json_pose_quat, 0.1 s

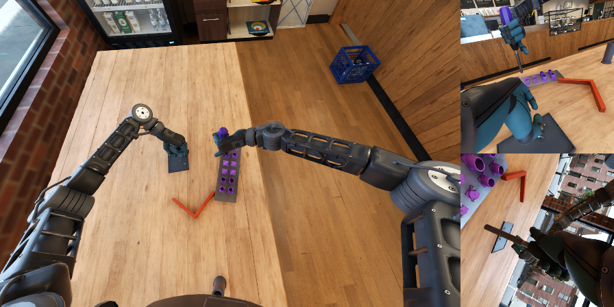R 525 105 195, 59 74 -30, -79 61 -4, 0, tips 66 95 79, 21 30 72, 5 27 64, -12 29 63. L 464 266 67, -42 -8 -90, -8 100 -6, 3, tips 17 -34 107, 18 -60 108, 7 -43 74, -10 -41 66. Base. Head 7 66. Camera 219 7 710, 41 5 -91, 12 -99 0
{"right": {"position": [0.525, 0.105, 0.195], "rotation": [0.537, -0.366, 0.720, 0.244], "gripper": 0.000, "thumb": [0.066, 0.095, 0.079], "index": [0.021, 0.030, 0.072], "middle": [0.005, 0.027, 0.064], "ring": [-0.012, 0.029, 0.063]}, "left": {"position": [0.464, 0.266, 0.067], "rotation": [0.216, 0.034, -0.975, 0.036], "gripper": 0.003, "thumb": [0.017, -0.034, 0.107], "index": [0.018, -0.060, 0.108], "middle": [0.007, -0.043, 0.074], "ring": [-0.010, -0.041, 0.066]}, "base": [0.000, 0.000, 0.000], "head": [0.122, 1.144]}

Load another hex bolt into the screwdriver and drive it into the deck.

{"right": {"position": [0.525, 0.105, 0.196], "rotation": [0.535, -0.366, 0.721, 0.244], "thumb": [0.064, 0.096, 0.079], "index": [0.021, 0.030, 0.067], "middle": [0.005, 0.030, 0.060], "ring": [-0.012, 0.032, 0.058]}, "left": {"position": [0.465, 0.260, 0.061], "rotation": [0.184, -0.062, -0.981, 0.020], "thumb": [0.018, -0.034, 0.107]}}
